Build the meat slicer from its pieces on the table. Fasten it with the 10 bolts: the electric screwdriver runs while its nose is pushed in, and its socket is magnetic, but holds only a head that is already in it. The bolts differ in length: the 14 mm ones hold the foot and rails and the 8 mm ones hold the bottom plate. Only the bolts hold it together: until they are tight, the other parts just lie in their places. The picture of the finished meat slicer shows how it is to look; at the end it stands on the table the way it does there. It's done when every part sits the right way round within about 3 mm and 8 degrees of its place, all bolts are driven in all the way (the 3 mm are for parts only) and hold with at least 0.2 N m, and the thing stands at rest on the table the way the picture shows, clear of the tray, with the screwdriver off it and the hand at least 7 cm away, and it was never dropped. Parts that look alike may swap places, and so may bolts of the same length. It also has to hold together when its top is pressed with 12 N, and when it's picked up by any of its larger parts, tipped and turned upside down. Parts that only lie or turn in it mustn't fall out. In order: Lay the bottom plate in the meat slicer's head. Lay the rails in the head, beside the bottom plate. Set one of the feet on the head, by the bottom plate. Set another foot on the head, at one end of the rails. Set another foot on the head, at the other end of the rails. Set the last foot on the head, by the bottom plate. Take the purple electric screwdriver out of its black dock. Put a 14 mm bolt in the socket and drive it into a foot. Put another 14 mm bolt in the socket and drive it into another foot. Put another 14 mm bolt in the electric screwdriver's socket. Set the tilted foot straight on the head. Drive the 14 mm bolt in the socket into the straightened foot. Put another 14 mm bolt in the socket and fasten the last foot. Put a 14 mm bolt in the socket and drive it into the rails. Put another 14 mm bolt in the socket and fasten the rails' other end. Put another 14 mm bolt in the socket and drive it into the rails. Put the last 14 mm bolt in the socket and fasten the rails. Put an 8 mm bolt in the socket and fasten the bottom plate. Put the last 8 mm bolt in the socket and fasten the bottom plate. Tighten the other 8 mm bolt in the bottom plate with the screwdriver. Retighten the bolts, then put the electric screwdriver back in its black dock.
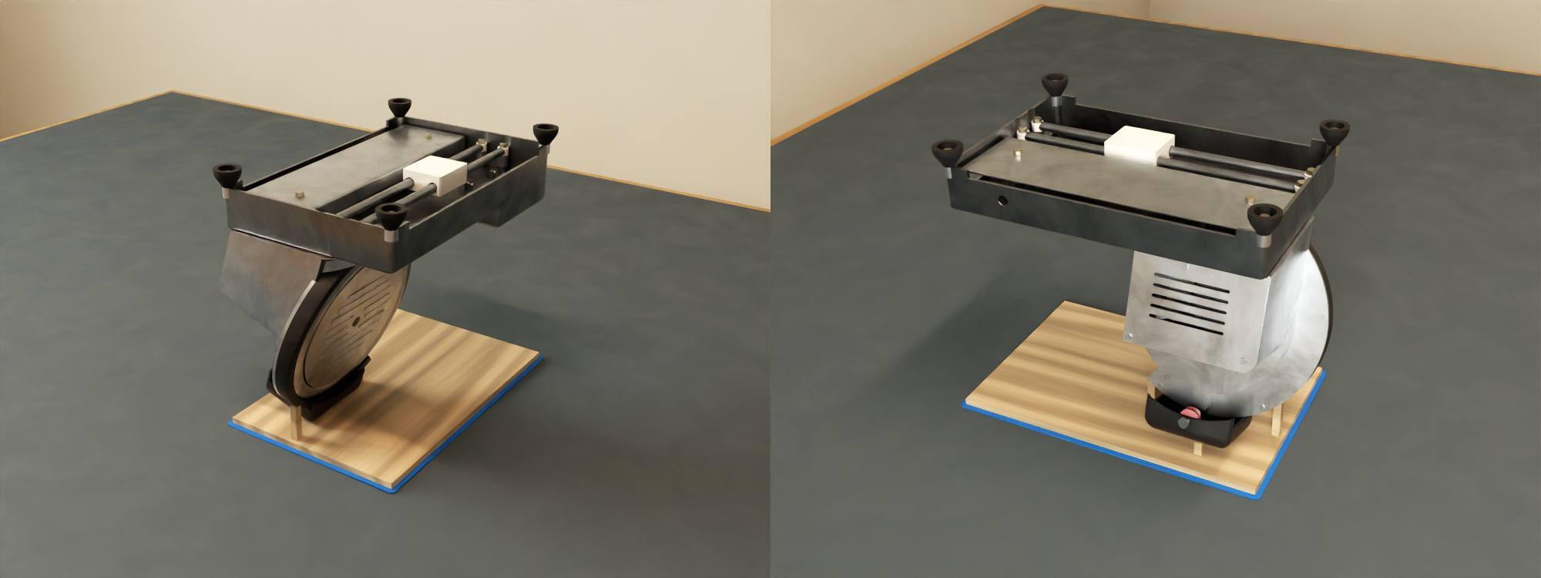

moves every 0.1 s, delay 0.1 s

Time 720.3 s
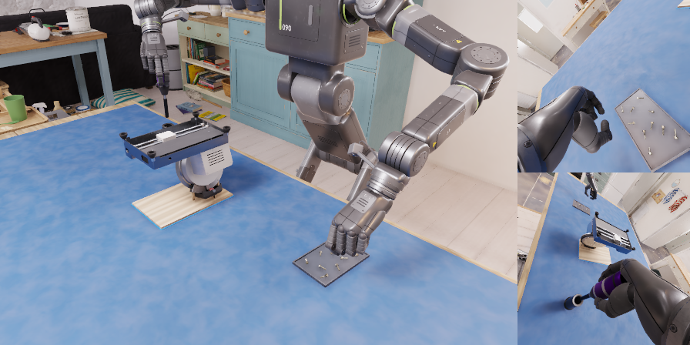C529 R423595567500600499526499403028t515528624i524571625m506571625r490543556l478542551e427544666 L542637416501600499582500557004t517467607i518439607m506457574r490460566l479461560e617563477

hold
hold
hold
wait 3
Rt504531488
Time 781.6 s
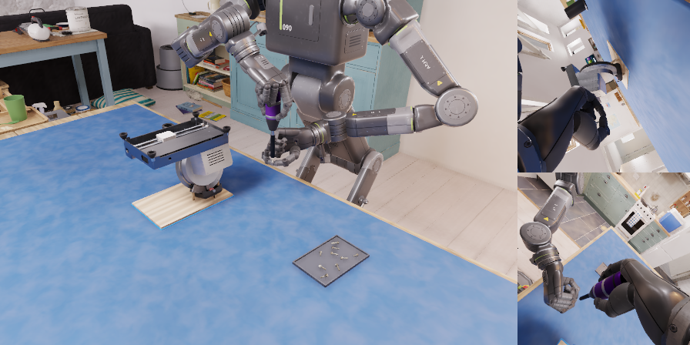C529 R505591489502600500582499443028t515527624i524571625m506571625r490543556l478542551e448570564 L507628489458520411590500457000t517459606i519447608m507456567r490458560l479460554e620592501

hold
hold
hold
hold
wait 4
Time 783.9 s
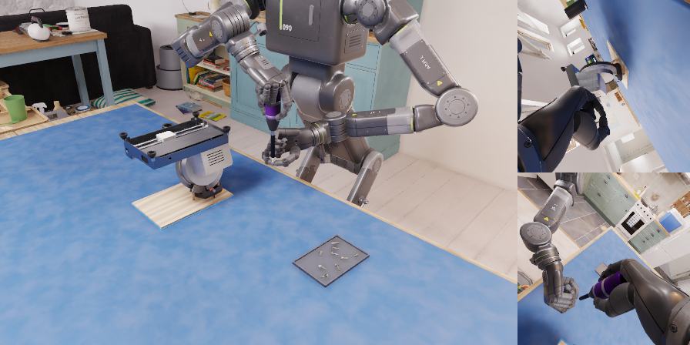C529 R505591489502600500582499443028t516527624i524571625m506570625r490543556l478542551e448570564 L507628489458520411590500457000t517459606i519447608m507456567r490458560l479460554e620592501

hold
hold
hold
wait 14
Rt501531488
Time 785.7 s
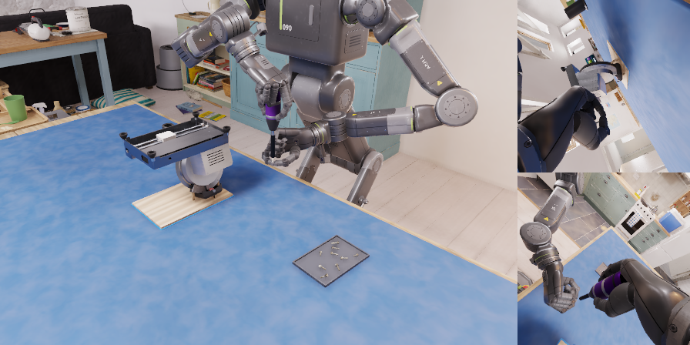C529 R505591489502600500582499443028t516527624i524571625m506570625r490543556l478542551e448570564 L507628489458520411590500457000t517459606i519447608m507456567r490458560l479460554e620592501

hold
Rt502531488
Rm500485494
hold
hold
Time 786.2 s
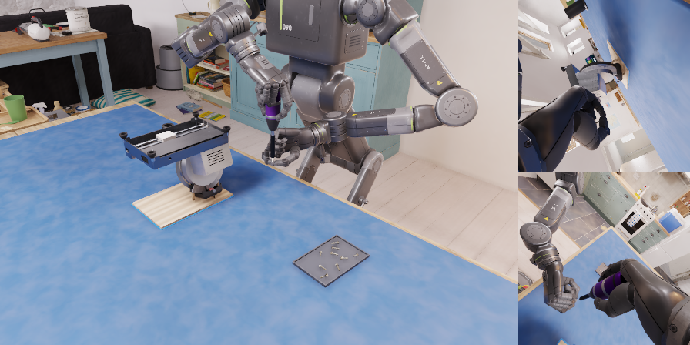C529 R505591489502600500582499443028t515527624i524571625m506571625r490543556l478542551e448570564 L507628489458520411590500457000t517459606i519447608m507456567r490458560l479460554e620592501

hold
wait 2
R498495501499500499500 L501499502500499500500t501501500i500499500m500500502r500501502l500500501
R495490502498502499500 L502499501502498501500t500505501i499495500m500501505r500500503l500501503
R487484503496505497500 L504499498506496503500t500508501i499492500m499500504r499499504l501502503
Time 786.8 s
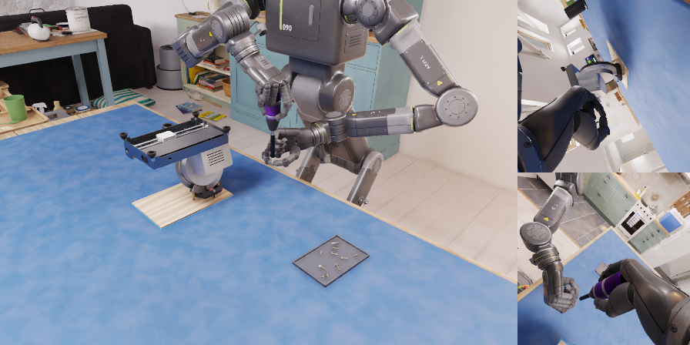C529 R505591489502600500582498443028t515527624i524571625m506571625r490543556l478542551e448570564 L507628489459520411591500458000t517459606i519447608m507456567r490458560l479460554e620593501

R477479503493508495500 L507500491511494505500m499499504r499499503l501502503
R465474504489512492500t504531488 L509503482516490507500m500500502r500500502l500500502
R456471505486516489500 L510505474521487509500m500500502l500500501e504492495
R449470505484517488500 L511506468524484510500r500501501l500499501
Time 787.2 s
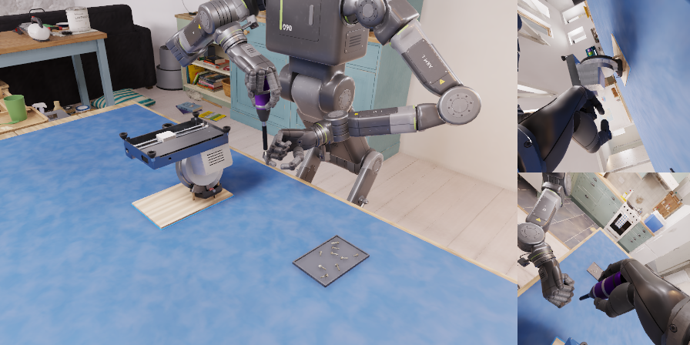C529 R497583489508599490576488436028t515527624i524571625m506571625r490543556l478542551e442571570 L510629486464530411593511466003t517466607i518440608m506456572r490458564l479462558e622591502

R447470504485517488500 L513506464525482510500m500500502r500501501
R447468503488516488500 L514506463526481509500
R449468502491514489500t502531488 L516505463525479508500r500501501l500500501
R451470500495511492500 L518503463524477507500
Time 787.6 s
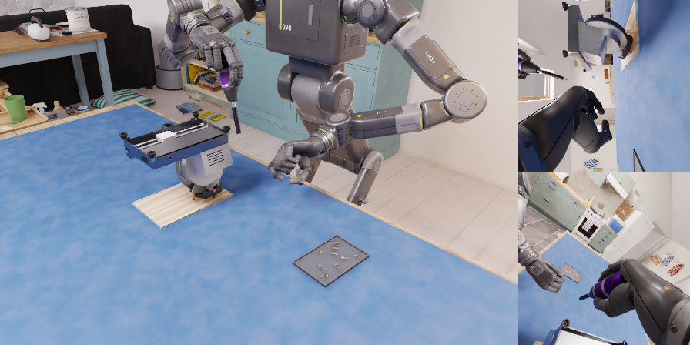C529 R477571490519593468555463425028t516527624i524571625m506570625r490543556l478542551e433576585 L515633472479555419595531496004t517467607i518439608m506456574r490459565l479461559e623588499

R451473498499509495500 L519502465523476506500
R449477496505508498500 L521502467522474506500e499492490
R447482496509507500500 L522503471521473505500
R445489496513508503500 L523503475521473505500
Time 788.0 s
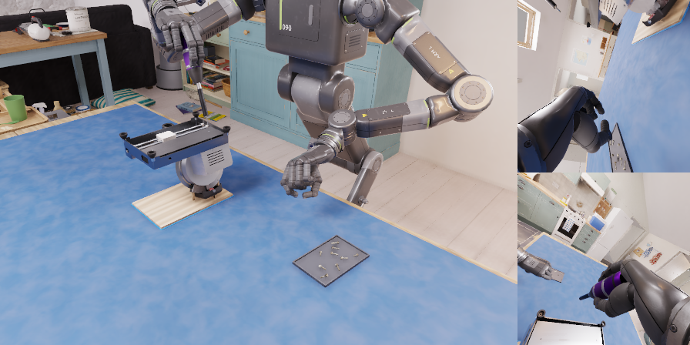C529 R457561489522590463541457419028t516527624i524571625m506570625r490543556l478542551e429571588 L524635458496578437586535538004t517467607i518439608m506456575r490460566l479461560e623585496

R444494496515509505500 L523502478520474506500
R443500496517511507500 L523503481519476506500
R445504496516512508500 L521504484519477507500
R450508497514512508500 L519505486518479507500
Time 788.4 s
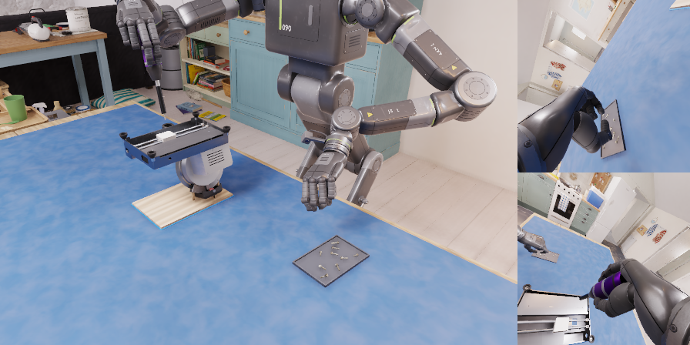C529 R435560487514597480532477408028t516527624i524571625m506570625r490543556l478542551e426557584 L533637450507593463563525573004t517467607i518439608m506456575r490460566l479461560e623583494

R457511498512510507500 L517506488517482507500
R468514499509508506500 L515508490515485507500
R480514500505505505500 L512510492512488506500
R491512501502502503500 L508512496508492504500
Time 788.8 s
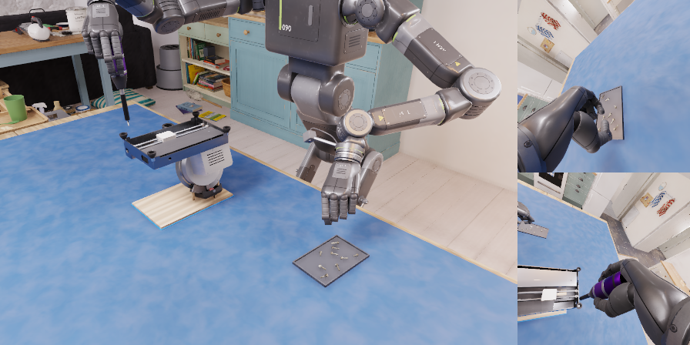C529 R417565485503600497520496402028t516527624i524571625m506570625r490543556l478542551e428548578 L540641445504599488540510591004t517467607i518439608m506456575r490460566l479461560e624580493

R498508501 L505512499505495502500
L502509500
L500506501
L500502501
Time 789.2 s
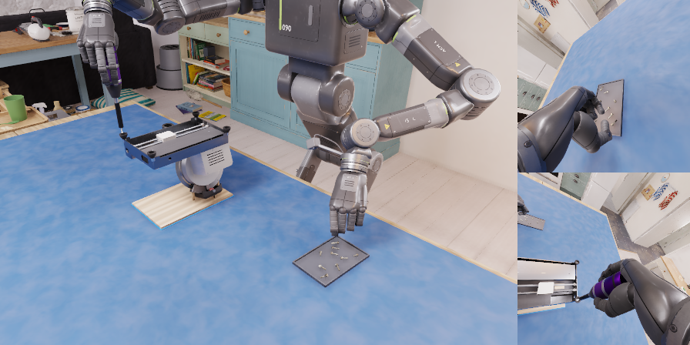C529 R414569485501600499518498402028t516527624i524571625m506570625r490543556l478542551e428549578 L542646444500600497532503595004t517467607i518439608m506456575r490460566l479461560e624582494

R500498502
hold
hold
hold
hold
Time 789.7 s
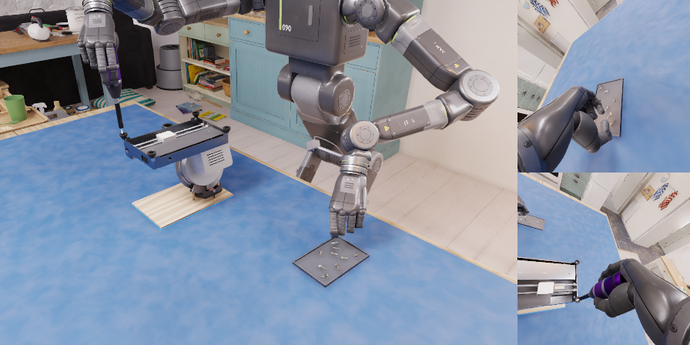C529 R414569485501600498518498402028t516527624i524571625m506570625r490543556l478542551e428549578 L542646444501600496532503595004t517467607i518439608m506456575r490460566l479461560e624582494

hold
hold
hold
hold
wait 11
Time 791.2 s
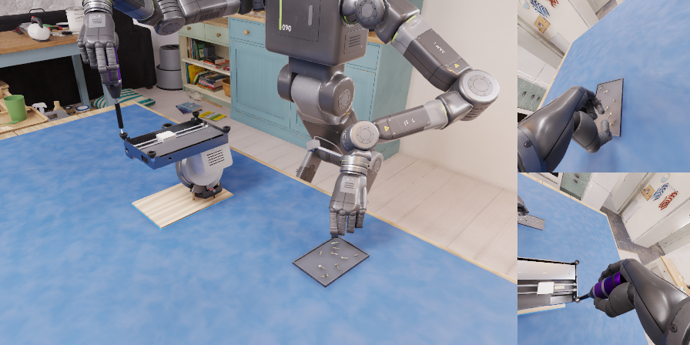C529 R414569485501600498518498402028t516527624i524571625m506570625r490543556l478542551e428549578 L542646444501600496532503595004t517467607i518439608m506456575r490460566l479461560e624582494

Ri497484496
hold
hold
hold
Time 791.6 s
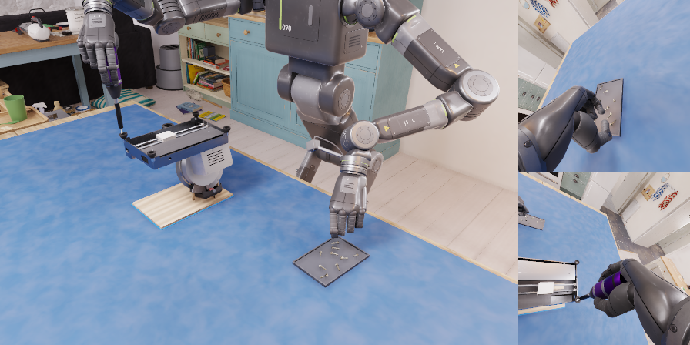C529 R414569485501600498518498402028t516527624i523571625m506570625r490543556l478542551e428549578 L542646444501600496532503595004t517467607i518439608m506456575r490460566l479461560e624582494

hold
hold
hold
hold
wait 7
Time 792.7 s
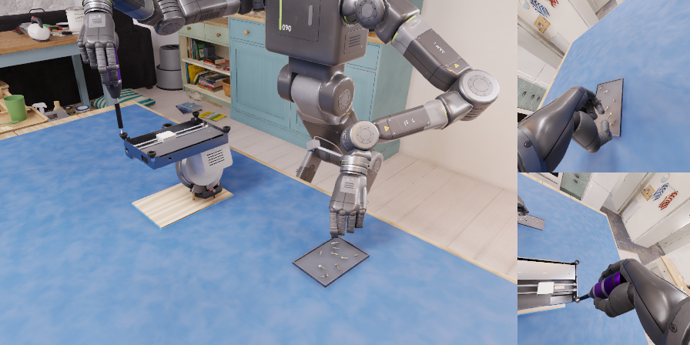C529 R414569485501600498518498402028t516527624i523571625m506570625r490543556l478542551e428549578 L542646444501600496532503595004t517467607i518439608m506456575r490460566l479461560e624582494

hold
hold
hold
hold
Rt502531488
Ri498484496
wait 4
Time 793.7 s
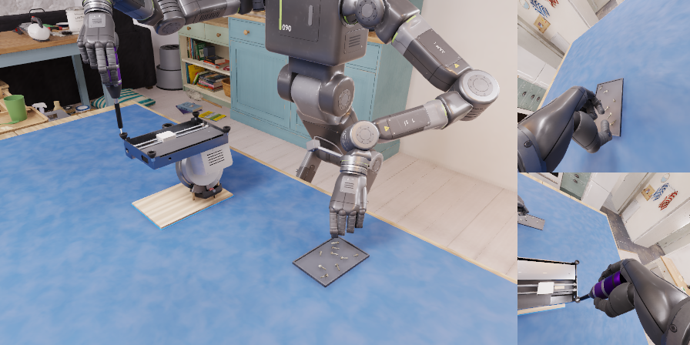C529 R414569485501600498518498402028t516527624i524571625m506570625r490543556l478542551e428549578 L542646444501600496532503595004t517467607i518439608m506456575r490460566l479461560e624582494

hold
hold
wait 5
Rt501531488
hold
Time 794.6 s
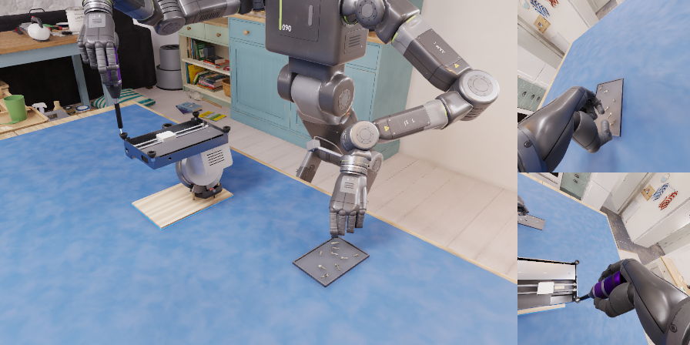C529 R414569485501600498518498402028t516527624i524571625m506570625r490543556l478542551e428549578 L542646444501600496532503595004t517467607i518439608m506456575r490460566l479461560e624582494

hold
Rt503531488
hold
hold
R501499502
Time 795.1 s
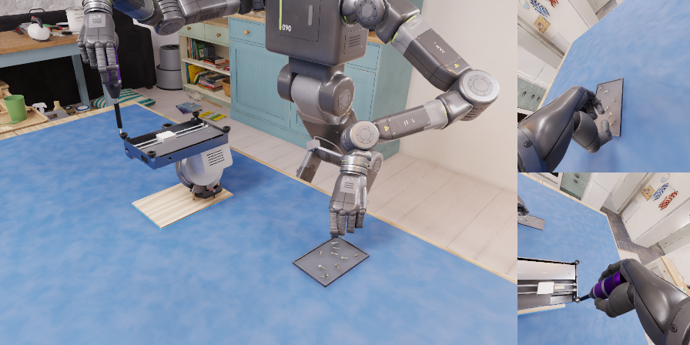C529 R414569485501600498518498402028t514527624i524571625m506571625r490543556l478542551e428549578 L542646444501600496532503595004t517467607i518439608m506456575r490460566l479461560e624582494

R501502503500501499500
R501503503
R500503503
R500501502t504531488
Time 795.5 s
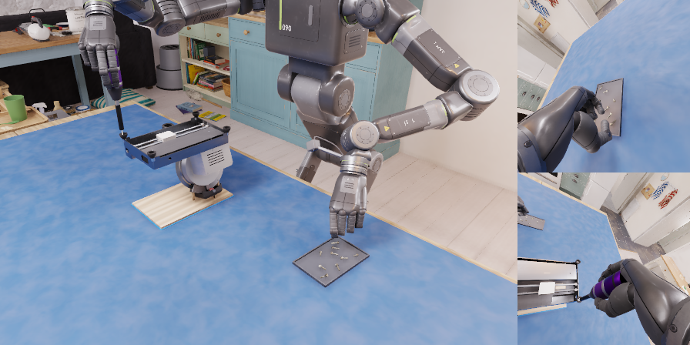C529 R415571486502600499517498402028t514527624i524571625m506571625r490543556l478542551e428550578 L542646444501600496532503595004t517467607i518439608m506456575r490460566l479461560e624582494

R500501502
hold
R500500502 L500499501
hold
hold
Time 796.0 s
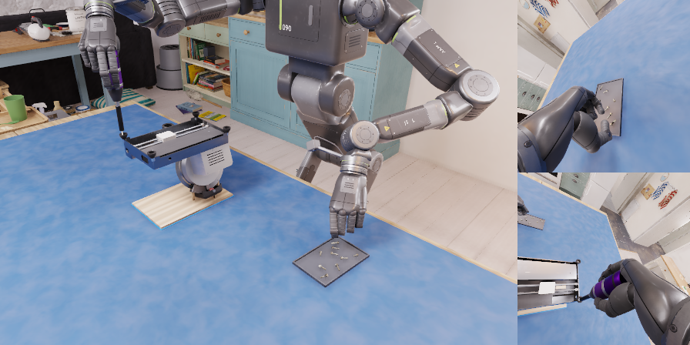C529 R415571486502600498517498402028t515527624i524571625m506571625r490543556l478542551e428551579 L542647444501600496532503595004t517467607i518439608m506456575r490460566l479461560e624582494

R500499501
hold
hold
R500498502
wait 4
Rt504531487
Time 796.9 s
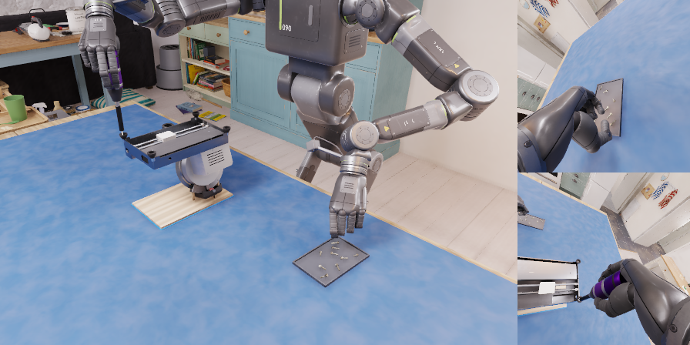C529 R415571486502600499517498402028t515527624i524571625m506571625r490543556l478542551e428551579 L542647444501600496532503595004t517467607i518439608m506456575r490460566l479461560e624582494

hold
Rm499485495
Rt503531488i498484495e508513491
Le500497498
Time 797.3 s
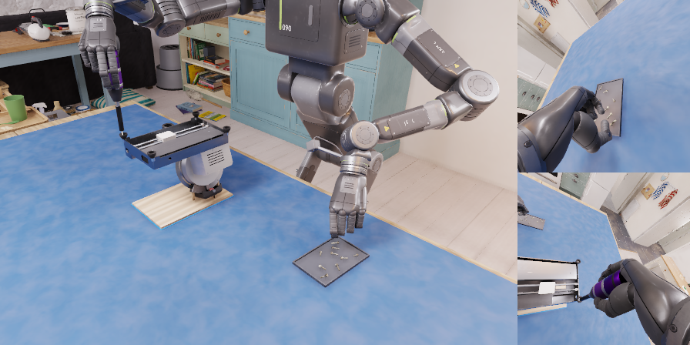C529 R414571486501600499517498402028t516528624i524571625m506571625r490543556l478542551e428551579 L542647444501600496532503595004t517467607i518439608m506456575r490460566l479461560e624582494

hold
hold
hold
hold
hold
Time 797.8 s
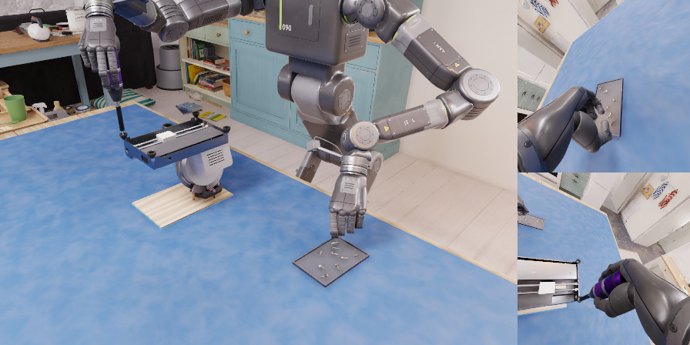C529 R414571486502600499517498402028t516528624i524571625m505571625r490543556l478542551e430554577 L542647444501600496532503595004t517467607i518439608m506456575r490460566l479461560e624581494

hold
hold
Rt502530488
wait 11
Rt501530488
hold
hold
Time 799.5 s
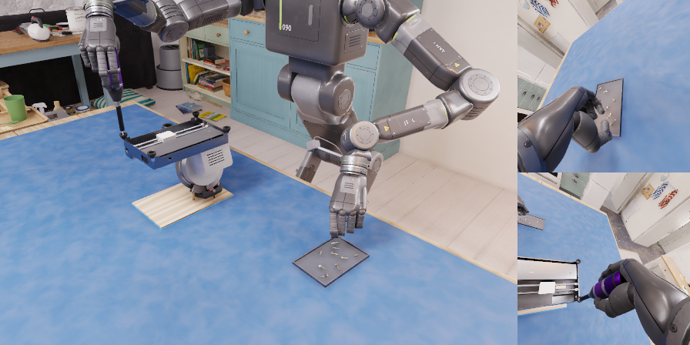C529 R415571486502600499518498402028t516528624i524571625m505571625r490543556l478542551e430554577 L542647444501600496532503595004t517467607i518439608m506456575r490460566l479461560e624581494

R500496501
R500495501t503530488
hold
R501498501
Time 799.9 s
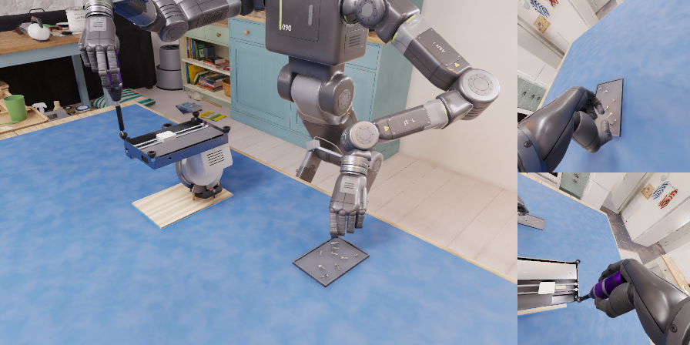C529 R414571486502600499518498402028t515528624i524571625m505571625r490543556l478542551e430553576 L542647444501600496532503595004t517467607i518439608m506456575r490460566l479461560e624581494

Rm501484494
R500500502
R500500502
hold
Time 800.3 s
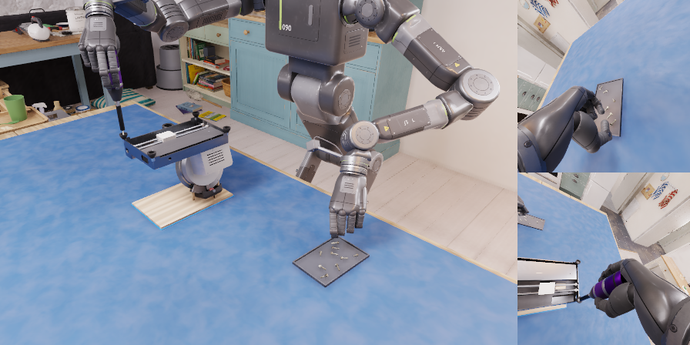C529 R415571485502600499518498402028t515528624i524571625m506571625r490543556l478542551e430553576 L542647444501600496532503595004t517467607i518439608m506456575r490460566l479461560e624581494

R500499501m499484494
Rt504530488
hold
R500499502
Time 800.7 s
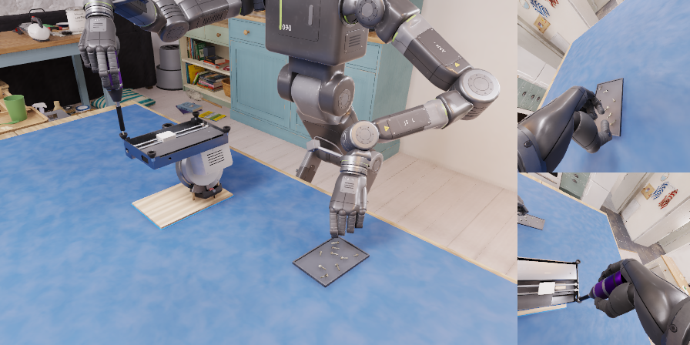C529 R415571485502600499517498402028t515528624i524571625m506571625r490543556l478542551e430554576 L542647444501600496532503595004t517467607i518439608m506456575r490460566l479461560e624581494

hold
hold
hold
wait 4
Re507509493
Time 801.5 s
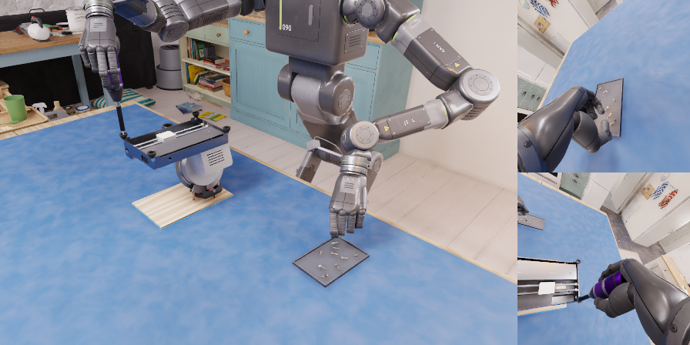C529 R415571485502600499518498402028t516528624i524571625m506571625r490543556l478542551e430554576 L542647444501600496532503595004t517467607i518439608m506456575r490460566l479461560e624581494

hold
hold
hold
hold
hold
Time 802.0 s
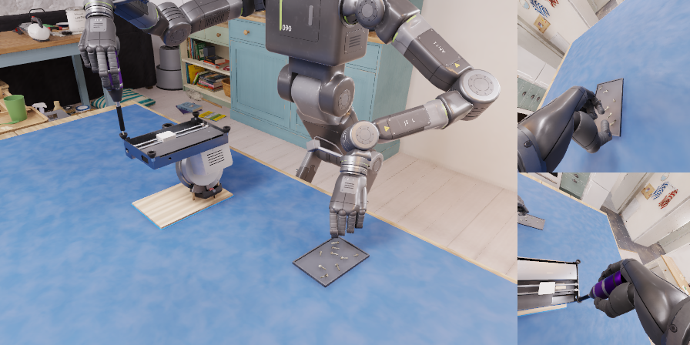C529 R415571485502600499518498402028t516528624i524571625m505571625r490543556l478542551e432556575 L542647444501600496532503595004t517467607i518439608m506456575r490460566l479461560e624582494

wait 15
R500498502
R500496502t502530488
R500495501
R500496501
hold
R500499502
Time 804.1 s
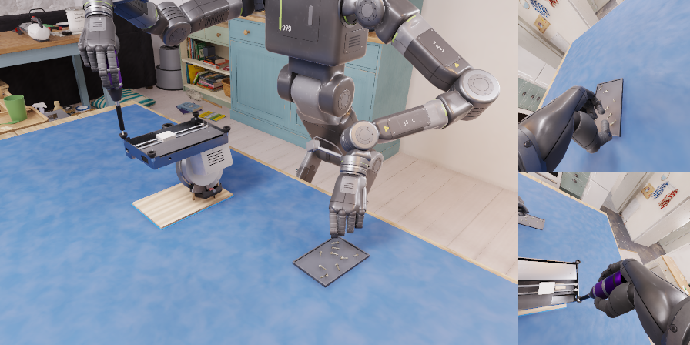C529 R415571485502600499518499402028t515528624i524571625m505571625r490543556l478542551e432555574 L542647444501600496532503595004t517467607i518439608m506456575r490460566l479461560e624582494

R500499502
R500499502
R500499502
hold
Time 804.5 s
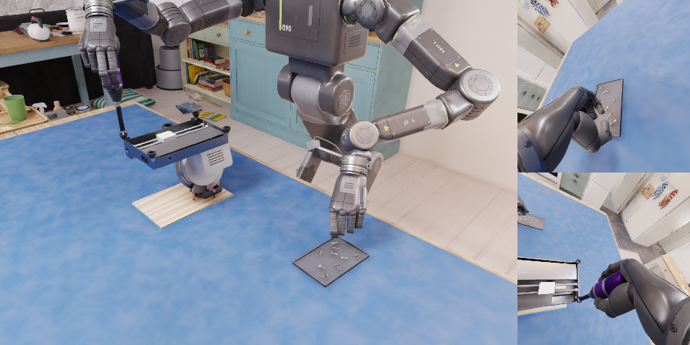C529 R415571485502600499518498402028t515528624i524571625m505571625r490543556l478542551e432556575 L542647444501600496532503595004t517467607i518439608m506456575r490460566l479461560e624582494

R500499502
hold
R501499501
R501499501
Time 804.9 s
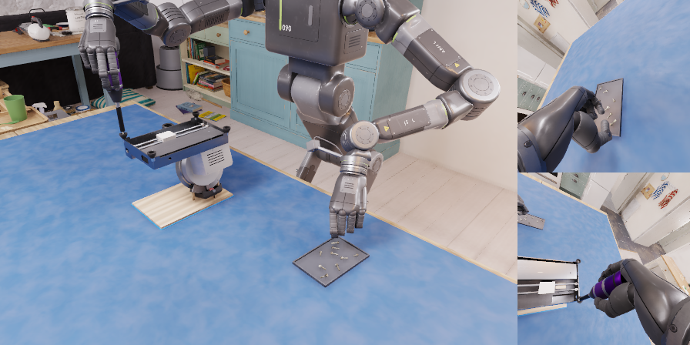C529 R414572486502600499518498402028t515528624i524571625m505571625r490543556l478542551e432556575 L542647444501600496532503595004t517467607i518439608m506456575r490460566l479461560e624582494

hold
R500498502
hold
Ri497483495
